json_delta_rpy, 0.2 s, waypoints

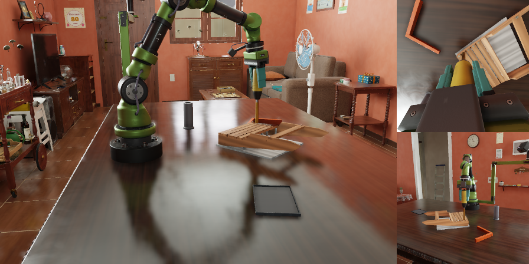R 454 156 201, 15 2 -99, 25 -97 2, 38. Camera 73 -1130 382, 11 96 -27, 99 -12 -2

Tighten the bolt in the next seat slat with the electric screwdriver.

{"arm": {"position": {"x": -0.2, "y": -0.1, "z": -3.1}, "rotation": {"roll": 0.2, "pitch": 0.1, "yaw": 0.0}, "grip": 0.29}}
